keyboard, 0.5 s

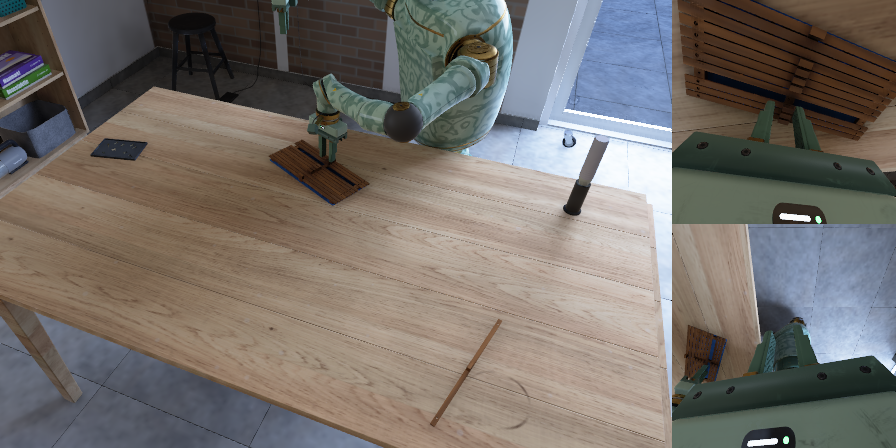R -167 681 1686, -1 100 0, 14 0 99, 27. L -20 895 1268, -2 100 -2, -74 0 68, 27. Base. Camera 948, 0 68 73, 100 -1 0

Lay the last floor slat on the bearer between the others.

L> d22 r3 s33 k3 q20
